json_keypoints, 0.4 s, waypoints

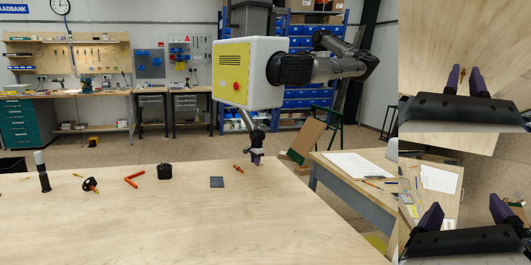R 516 40 605, 0 0 -100, 0 100 0, 94. L 281 211 40, 0 0 -100, 5 100 0, 24. Base. Camera -653 -833 689, 43 85 -32, 89 -45 -1
{"right": {"points": [516.1, 40.1, 725.0, 516.2, -16.8, 605.0, 516.2, 97.2, 605.1]}, "left": {"points": [281.1, 211.0, 160.3, 282.3, 232.6, 40.3, 280.2, 189.0, 40.4]}, "base": [0.0, 0.0, 0.000]}

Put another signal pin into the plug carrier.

{"right": {"points": [516.0, 40.1, 725.0, 516.1, -16.8, 605.0, 516.1, 97.2, 605.1]}, "left": {"points": [281.0, 211.1, 133.6, 282.3, 232.7, 13.6, 280.2, 189.2, 13.6]}}
